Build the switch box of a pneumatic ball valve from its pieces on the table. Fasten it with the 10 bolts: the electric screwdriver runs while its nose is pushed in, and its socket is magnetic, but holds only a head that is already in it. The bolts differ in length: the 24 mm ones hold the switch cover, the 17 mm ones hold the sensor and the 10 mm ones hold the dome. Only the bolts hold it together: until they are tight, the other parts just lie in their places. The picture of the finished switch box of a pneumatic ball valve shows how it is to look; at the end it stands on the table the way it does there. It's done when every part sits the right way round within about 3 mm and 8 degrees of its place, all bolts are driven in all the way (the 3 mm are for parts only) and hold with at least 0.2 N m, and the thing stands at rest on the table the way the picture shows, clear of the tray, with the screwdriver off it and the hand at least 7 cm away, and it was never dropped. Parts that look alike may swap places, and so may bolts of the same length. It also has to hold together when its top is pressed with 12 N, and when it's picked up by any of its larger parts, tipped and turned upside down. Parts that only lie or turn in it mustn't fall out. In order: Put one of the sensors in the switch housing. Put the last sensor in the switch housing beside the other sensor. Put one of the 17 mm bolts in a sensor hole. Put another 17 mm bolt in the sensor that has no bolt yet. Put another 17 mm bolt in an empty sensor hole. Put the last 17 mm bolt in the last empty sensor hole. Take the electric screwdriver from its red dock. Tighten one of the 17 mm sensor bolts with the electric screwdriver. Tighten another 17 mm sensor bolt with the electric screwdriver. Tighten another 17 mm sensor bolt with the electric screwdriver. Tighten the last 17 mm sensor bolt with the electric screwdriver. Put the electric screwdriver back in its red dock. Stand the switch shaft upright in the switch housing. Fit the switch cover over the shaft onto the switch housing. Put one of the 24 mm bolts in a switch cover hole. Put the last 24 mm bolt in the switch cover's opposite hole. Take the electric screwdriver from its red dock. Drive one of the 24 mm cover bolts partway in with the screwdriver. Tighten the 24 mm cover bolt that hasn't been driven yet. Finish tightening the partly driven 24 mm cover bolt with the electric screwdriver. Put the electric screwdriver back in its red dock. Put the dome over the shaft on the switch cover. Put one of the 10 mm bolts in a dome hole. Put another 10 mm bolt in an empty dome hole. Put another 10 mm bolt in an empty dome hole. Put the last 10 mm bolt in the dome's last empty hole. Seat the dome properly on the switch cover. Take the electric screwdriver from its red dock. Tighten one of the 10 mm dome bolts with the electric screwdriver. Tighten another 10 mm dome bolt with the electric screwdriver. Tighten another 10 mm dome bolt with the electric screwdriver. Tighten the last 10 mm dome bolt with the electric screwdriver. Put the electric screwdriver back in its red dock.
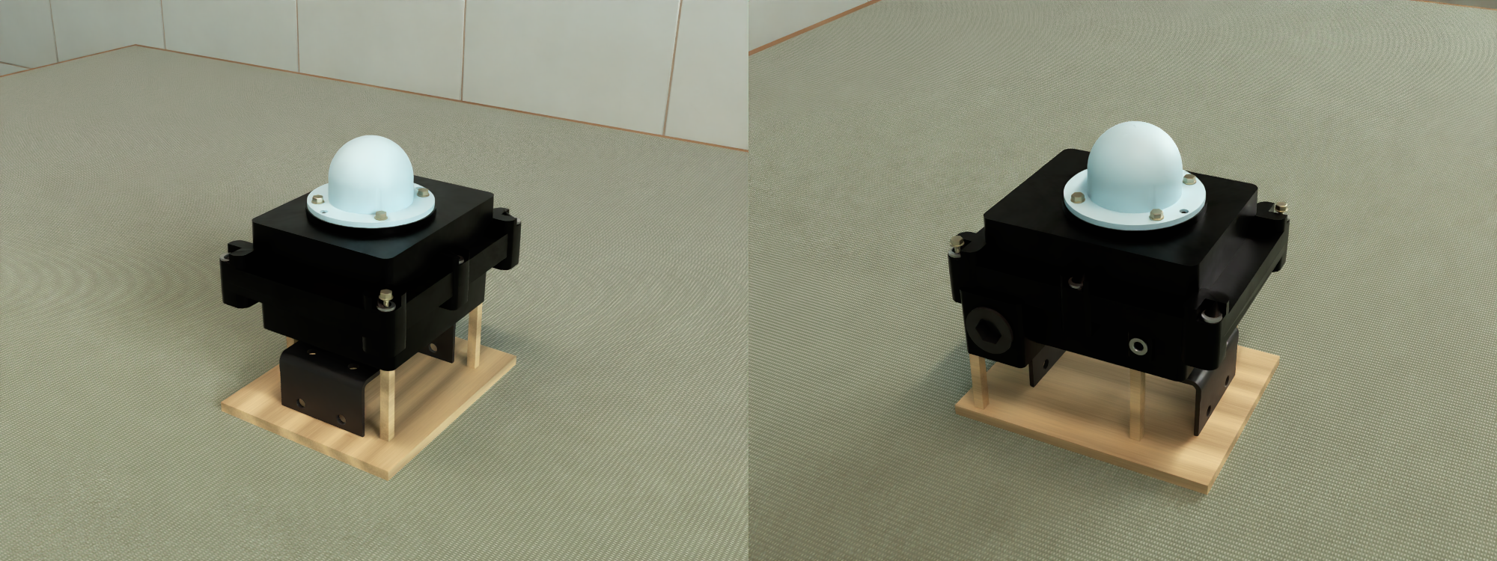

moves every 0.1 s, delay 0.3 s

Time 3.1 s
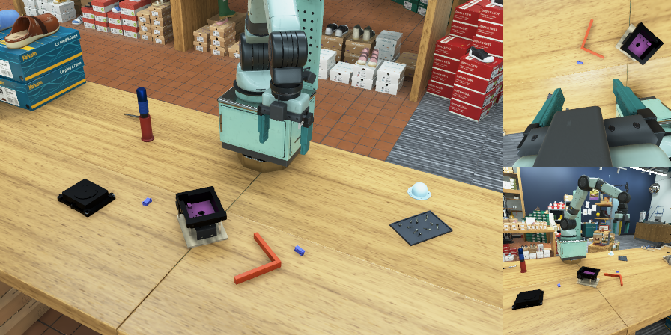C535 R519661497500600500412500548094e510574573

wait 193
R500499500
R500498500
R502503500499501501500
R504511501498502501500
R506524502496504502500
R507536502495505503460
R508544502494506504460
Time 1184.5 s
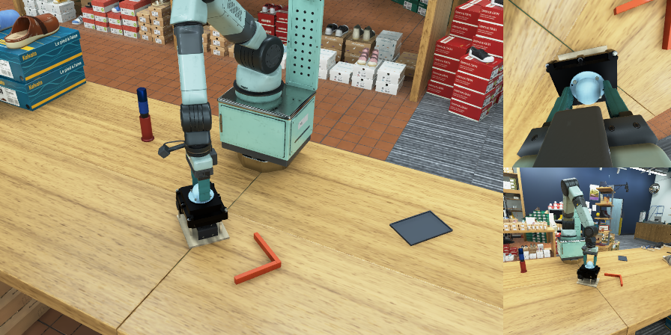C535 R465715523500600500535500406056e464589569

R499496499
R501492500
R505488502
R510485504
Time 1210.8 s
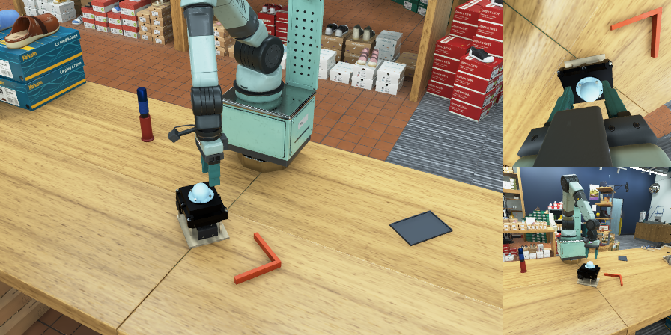C535 R471705526500600500534500406056e469581575

R460497519500512500500
R456497524500514500500
R456497527500514500500
R458497529500514500500
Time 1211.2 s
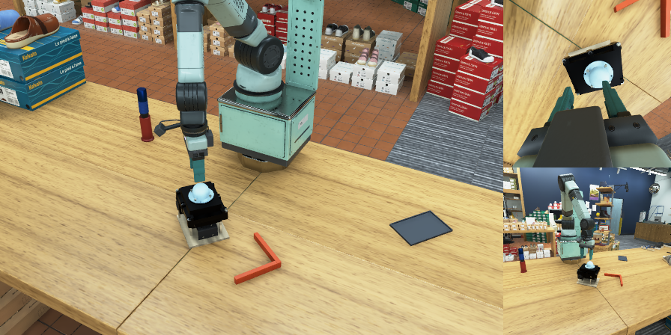C535 R458704532500600500521500402054e464580581

R459496531500515500500
R460495533500515500500
R462494535500514500500
R464494536500514500500
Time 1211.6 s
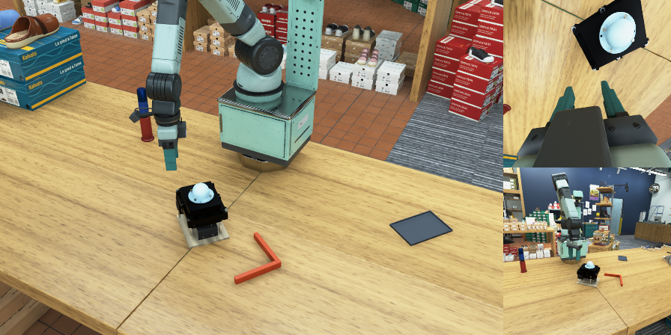C535 R440702544500600500499500400052e458579591

R466496537500514500500
R468497539500514500500
R471496542501514500500
R473495543501514500500
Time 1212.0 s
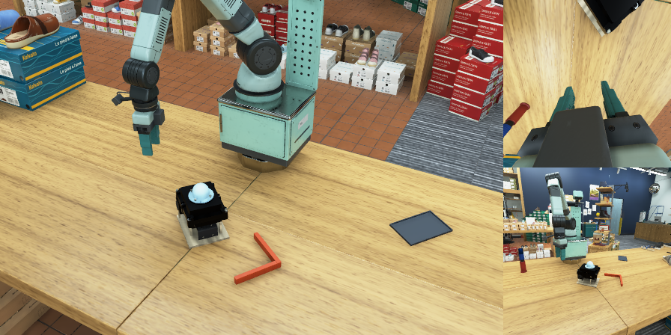C535 R426700558500600500480500402052e456578599

R475496545500514501500
R478497545500514501500
R480496547500514500500
R483495547500514500500
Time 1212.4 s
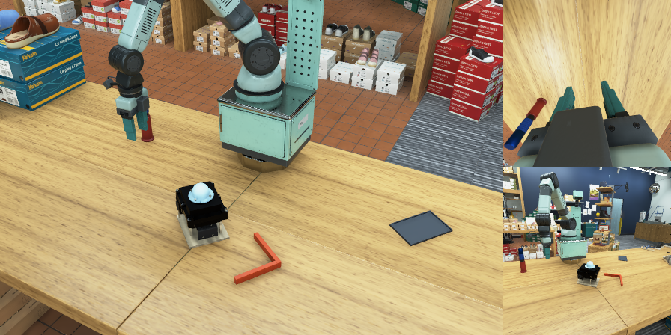C535 R412698578500600500458500409052e453577611

R486495548500514500500
R488495549501514500500
R491495551501514500500
R494496549500514500500
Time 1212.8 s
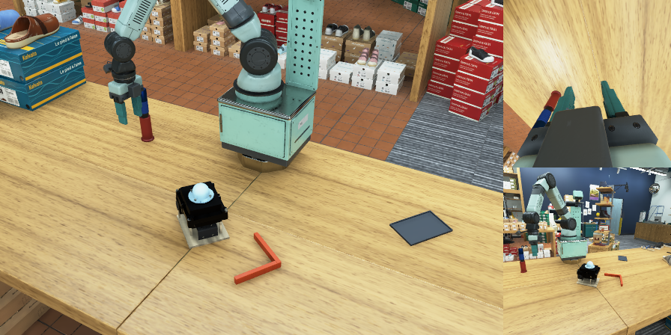C535 R405697596500600499442499419052e454577618

R497497549500514500500
R499497551500513500500
R501496552500514500500
R503496550501513500500
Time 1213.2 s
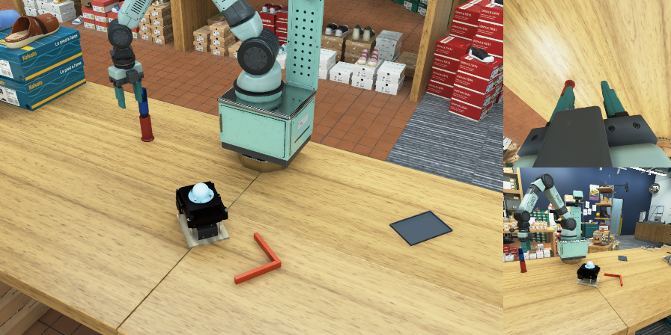C535 R402695617500600500426500433052e455576627

R504499542501511500500
R505504534500509500500
R504509522500506500500
R502511512500504500500
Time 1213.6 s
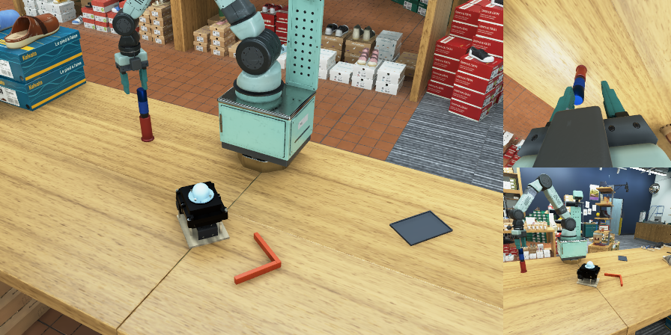C535 R403693641500600500413500450052e459575637

R501510506
R500507502
R500504500
hold
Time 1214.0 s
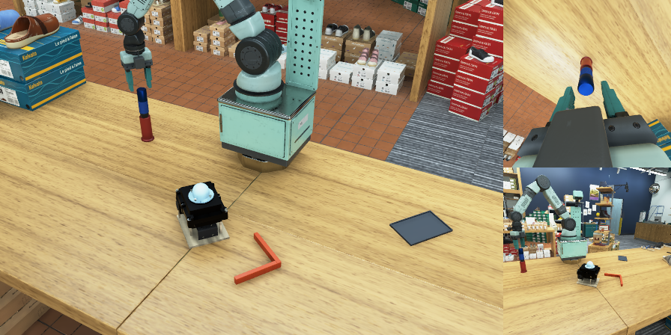C535 R404697648500600499410500456052e457577640

hold
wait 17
R500502500
R500505500
R501512500
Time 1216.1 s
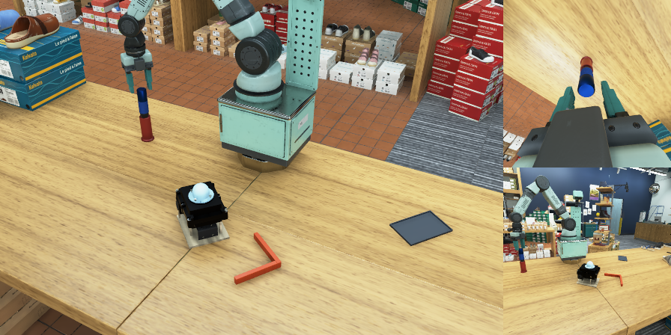C535 R404698648500600500410500456052e456578641

R501520500
R500526500
R500530500
R500528500500500500494
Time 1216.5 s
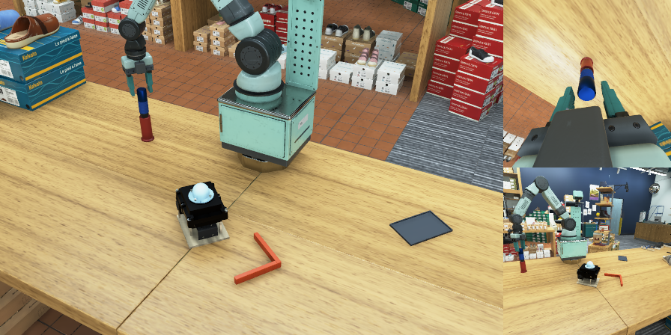C535 R404703648500600500410500456052e453580641

R500523501
R500516501
R500509500
R500505500
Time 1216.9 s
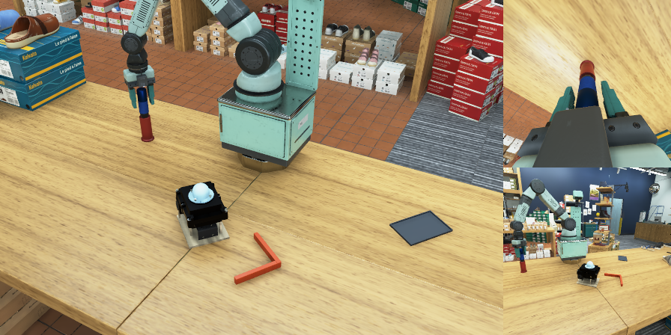C535 R404715648500600500410500456050e446587643

hold
hold
R500500500500500500460
R500500500500500500460
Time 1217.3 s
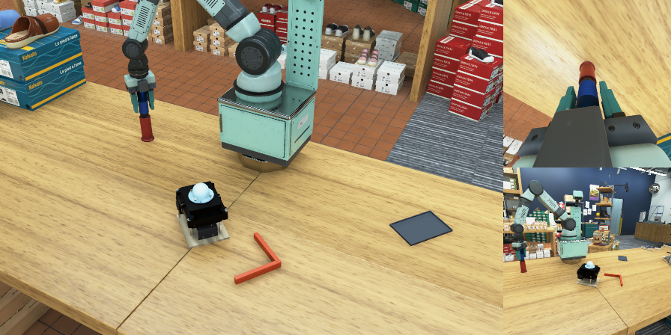C535 R404718648500600500410500456046e444588644

R500500500500500500460
R501500500500500500467
hold
hold
hold
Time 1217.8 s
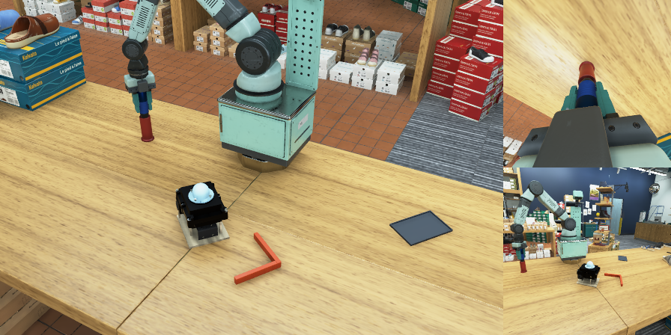C535 R404718648500600500410500456033e444588644

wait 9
R501497500
R502492500
R502483501
R500472501
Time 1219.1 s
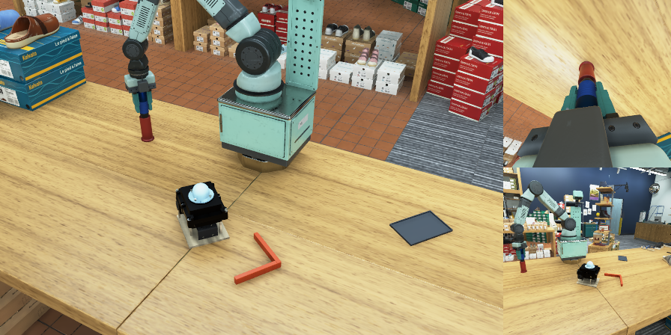C535 R404718648499600500410499456033e444588644

R499464501
R500459501
R500458501
R499463500
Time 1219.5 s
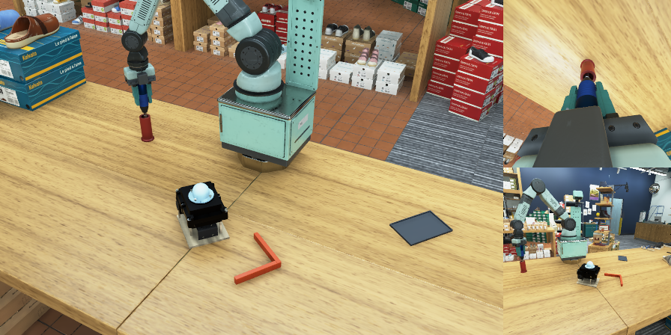C535 R405707648500600500410500456033e451582643

R499470499
R500479499
R500488499
hold
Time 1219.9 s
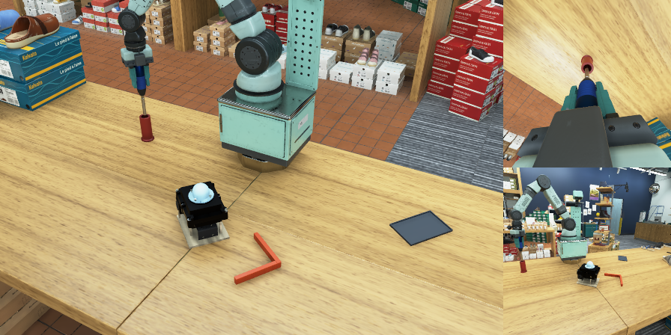C535 R404691648500600500410500456033e461574640

hold
hold
hold
hold
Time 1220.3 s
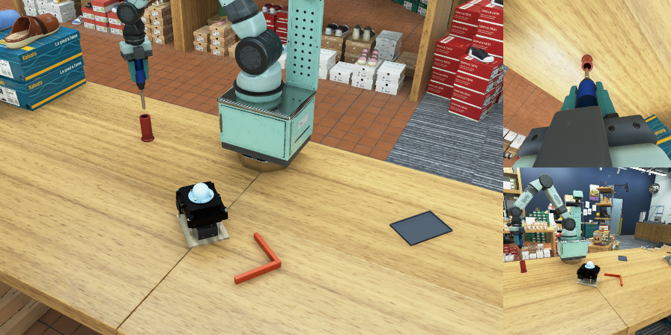C535 R404689648500600500410500456033e463573639

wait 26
R500499495
R499498489
R497497479
R496496468
R496496458
R497495451
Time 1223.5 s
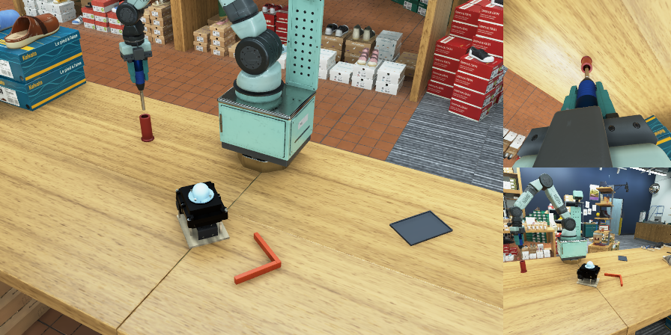C535 R404688646500600500410500456033e463573638

R499495447
R501494446
R504494448
R506494449
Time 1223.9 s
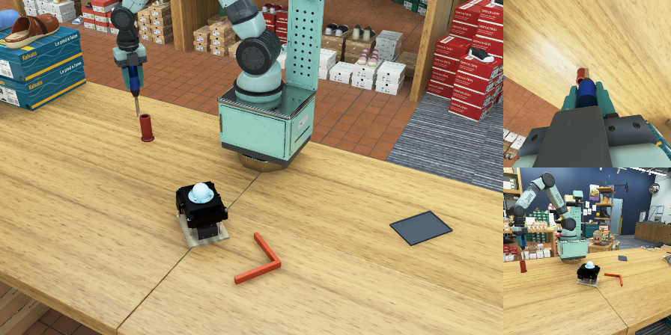C535 R403687626500600500410500456033e462572629

R509494451
R512494450
R516494450
R518494451
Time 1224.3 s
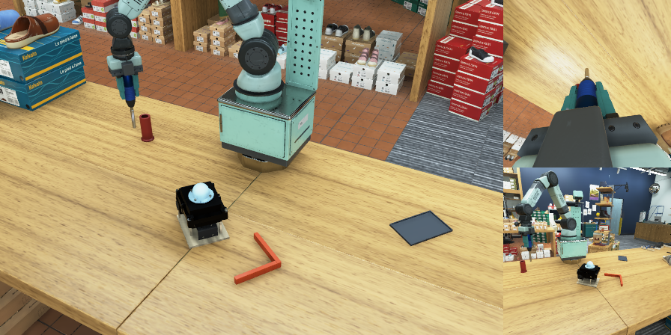C535 R405685604500600500410500456033e463571620

R520495453
R523496454
R526495456
R528495456
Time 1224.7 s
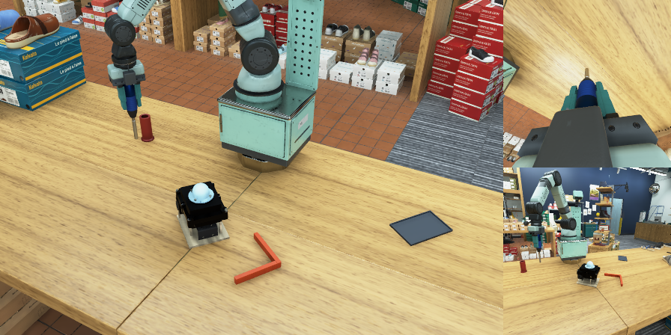C535 R411683585500600500410500456033e465570614

R530494458
R532494460
R534494463
R537495464
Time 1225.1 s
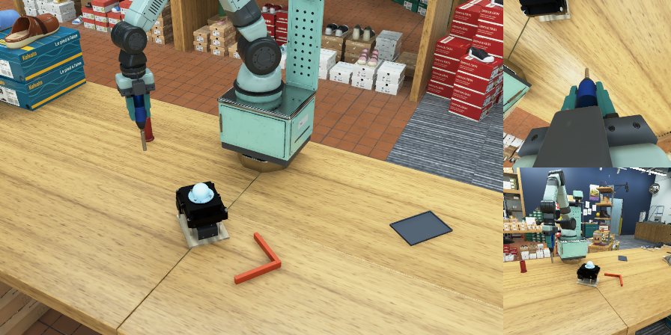C535 R423681563500600500410500456033e470569605

R538495468
R542494468
R544494472
R546495473
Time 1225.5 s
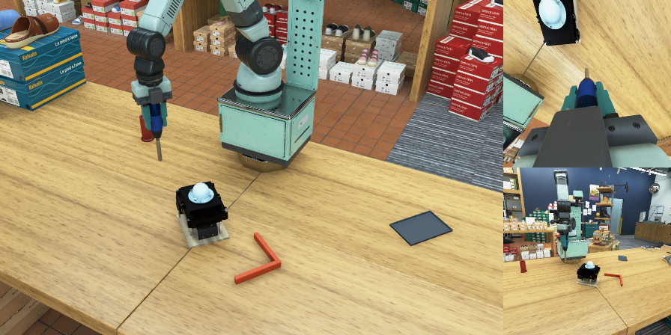C535 R438679548500600500410500456033e475568599

R542496478
R537496482
R528496486
R518497490
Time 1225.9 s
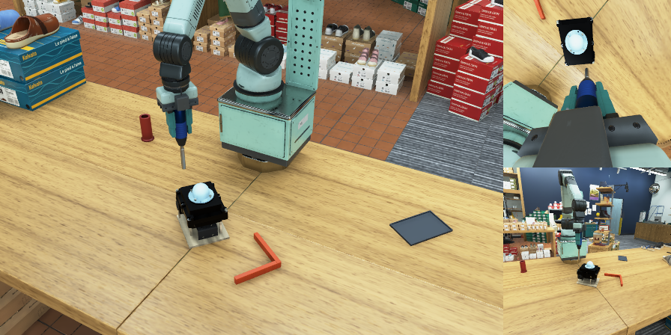C535 R457677536500600500410500456033e482568595

R509498495
hold
R501499500
R500499500
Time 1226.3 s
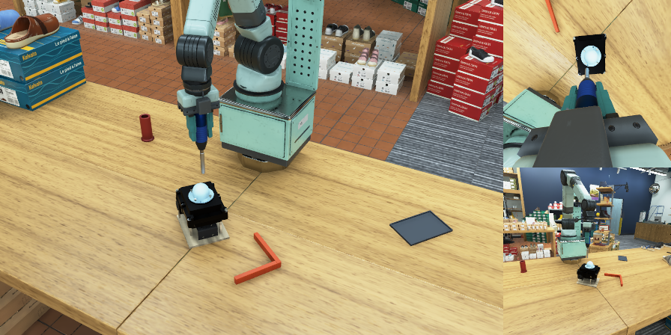C535 R467676531500600500410500456033e484567594

hold
hold
hold
hold
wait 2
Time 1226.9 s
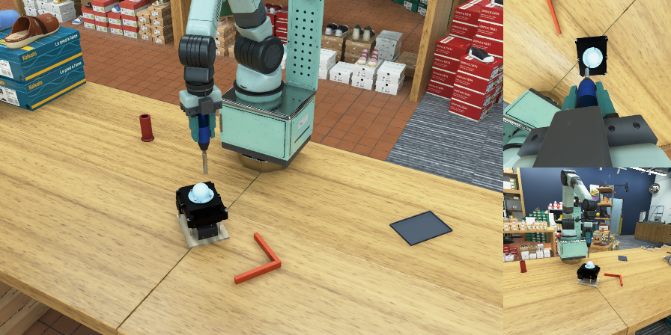C535 R468676530500600500410500456033e484567593

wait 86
R500501500
R500507499
R500514499
R500520499
R499522499
R499517499
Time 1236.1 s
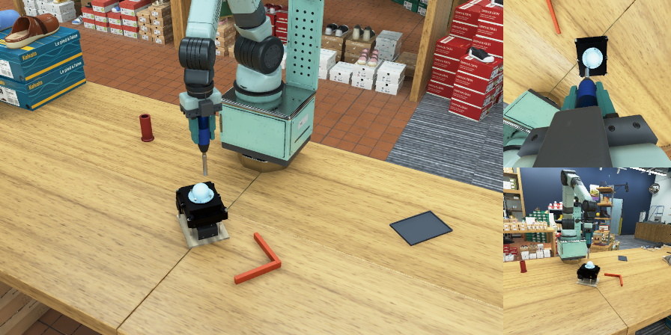C535 R468679530500600500410500456033e483568592

R500509499
R500504499500500500500
R500502499
hold
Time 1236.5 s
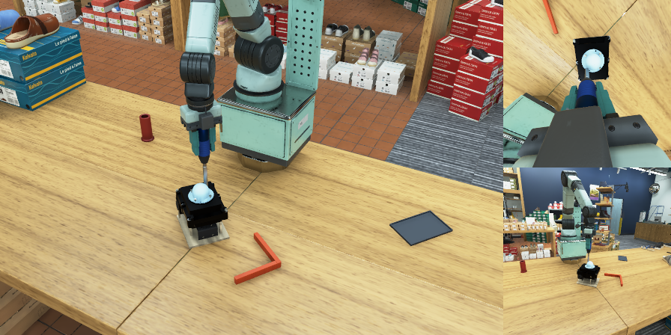C535 R468686530500600500410500456033e480571588

hold
hold
hold
hold
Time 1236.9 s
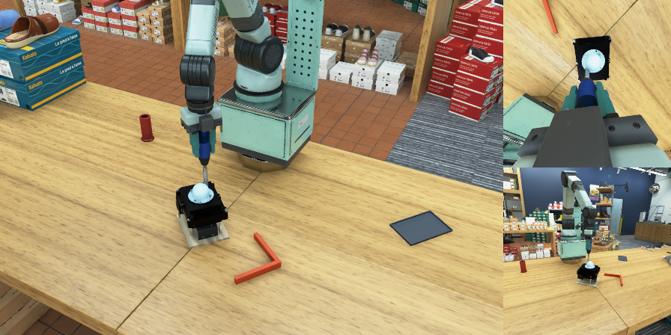C535 R468687529500600500410500456033e479571587

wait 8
R500501500
R499500501
R499500502
hold
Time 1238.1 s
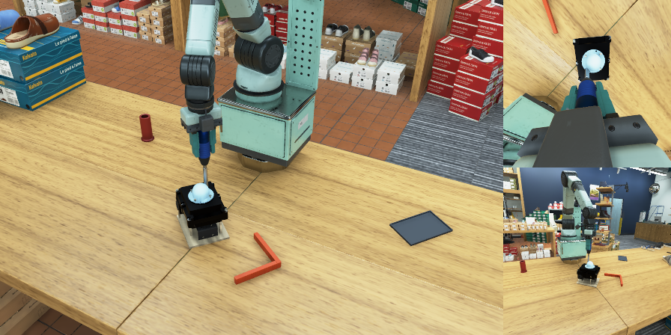C535 R468687529500600500410500456033e479571587

R500501500
hold
R500502500
hold
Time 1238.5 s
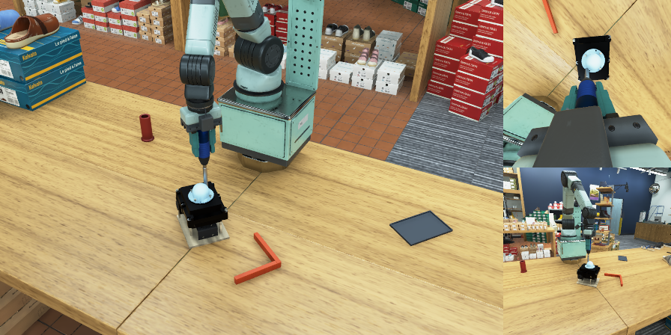C535 R468687530500600500410500456033e479571587

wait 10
R500502500
R500503500
hold
hold
hold
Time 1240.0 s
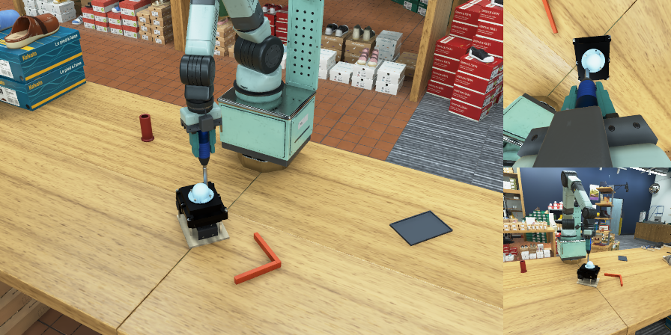C535 R468687530500600500410500456033e479571587

R500502500
R500502500
R500503500
hold
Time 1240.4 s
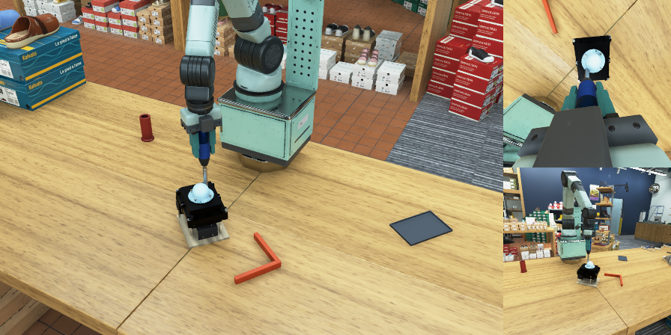C535 R468688530500600500410500456033e479571587

hold
hold
R500503500
hold
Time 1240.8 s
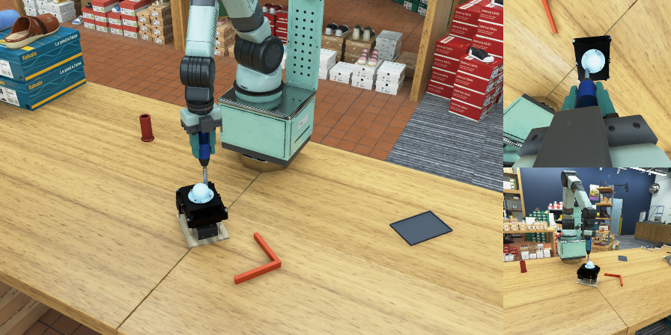C535 R468688530500600500410500456033e479571587

hold
hold
hold
hold
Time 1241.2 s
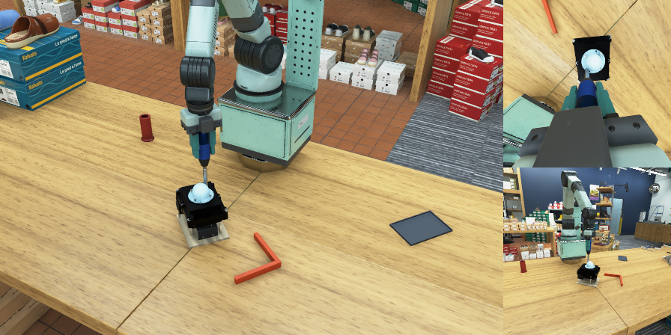C535 R468688530500600500410500456033e479571586

R500503500
hold
hold
hold
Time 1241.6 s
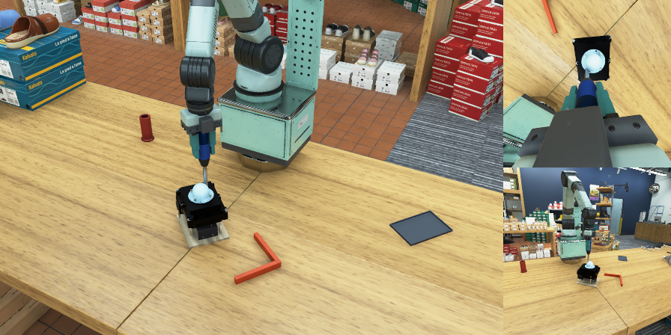C535 R468688530500600500410500456033e479571586

Re504500496
hold
hold
hold
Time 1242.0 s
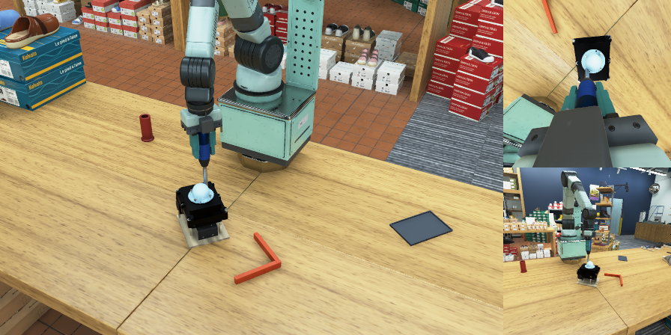C535 R468689530500600500410500456033e480571586

hold
hold
hold
R500503500
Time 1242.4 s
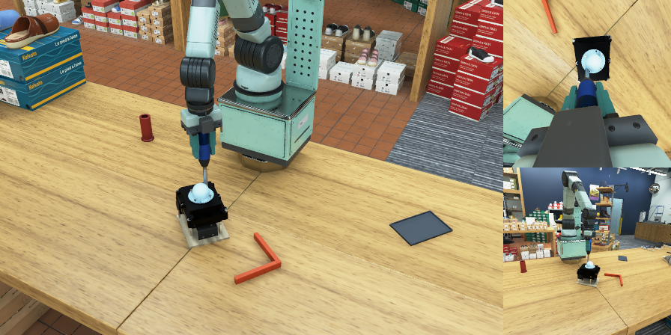C535 R468689530500600500410500456033e480571586

hold
hold
hold
hold
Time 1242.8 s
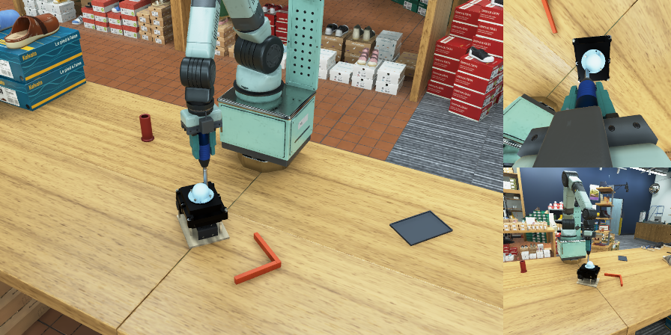C535 R468689530500600500410500456033e480572585

hold
R500503500
hold
hold
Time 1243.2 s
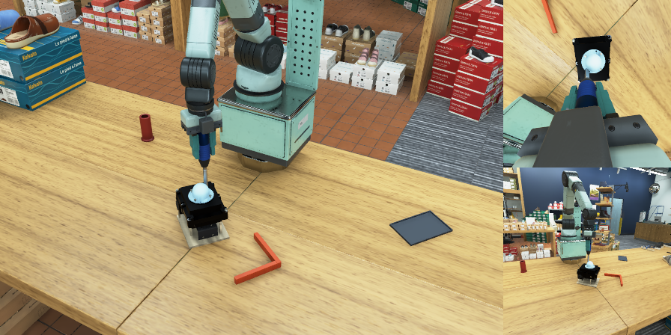C535 R468689530500600500410500456033e480572585

hold
hold
R500503500
hold
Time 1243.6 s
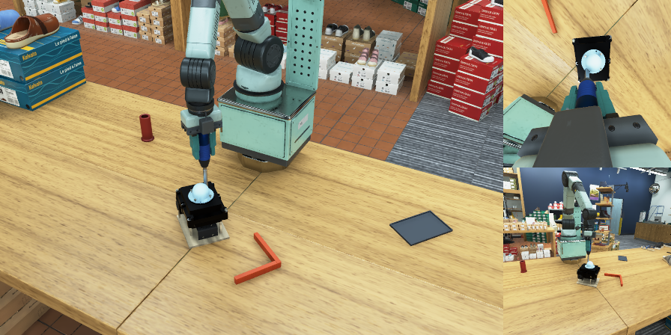C535 R468689530500600500410500456033e480572585

hold
hold
hold
hold
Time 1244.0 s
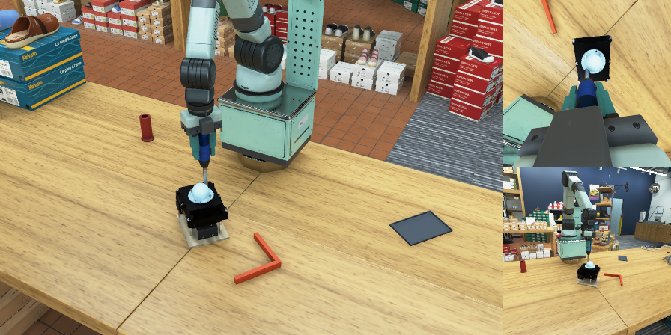C535 R468689530500600500410500456033e480572585

R500503500
hold
hold
hold
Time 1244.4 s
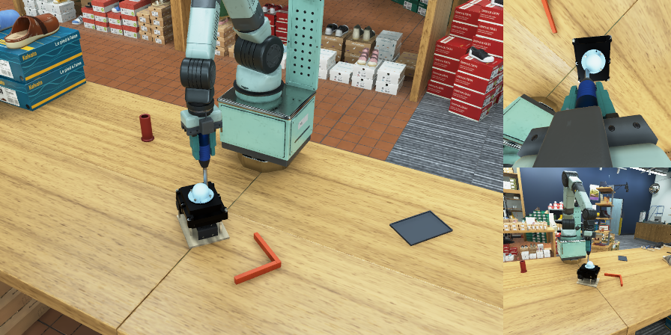C535 R468689530500600500410500456033e480572585

hold
Re503501497
hold
hold
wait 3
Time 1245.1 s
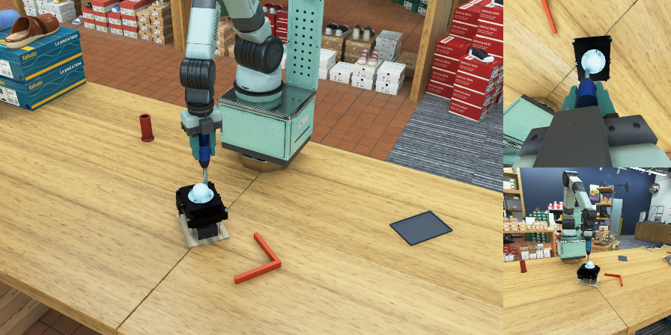C535 R468689530500600500410500456033e481572585

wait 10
R499501500
R499498500
R499494500
R500489500
R500482500
R501479499
R496481498
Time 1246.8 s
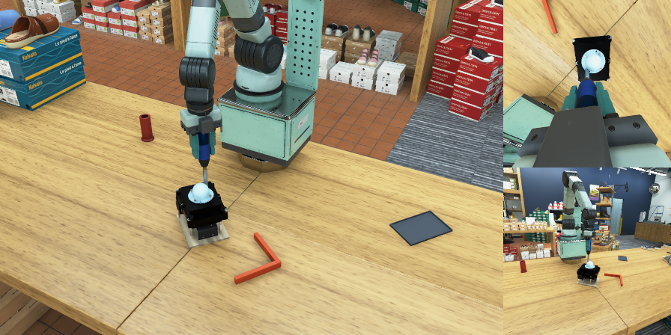C535 R468688530501600500410500456033e482571586

R490481496
R484484494
R481488493
R482492494
